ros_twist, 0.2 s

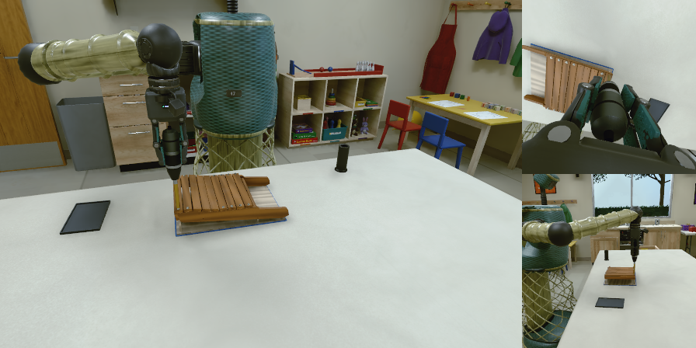R 769 -145 228, 0 0 -100, 18 -98 0, 35. Base. Camera 1463 4 517, -89 8 -45, 8 100 2

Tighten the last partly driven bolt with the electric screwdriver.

twist: {linear: {x: 0.003, y: 0.002, z: -0.008}, angular: {x: 0.00, y: 0.00, z: 0.00}}
gripper: {position: 0.025}
cmd_vel: {linear: {x: 0.000, y: 0.000}, angular: {z: 0.00}}
